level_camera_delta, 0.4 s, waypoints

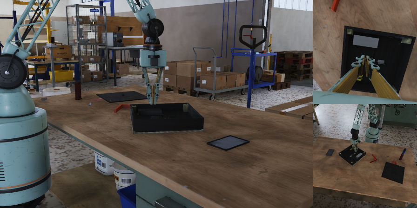R -17 309 1477, 0 100 0, 99 0 14, 5. Base. Camera 419, 0 22 98, 100 0 0

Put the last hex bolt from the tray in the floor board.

R500500500500500500501 B559569500
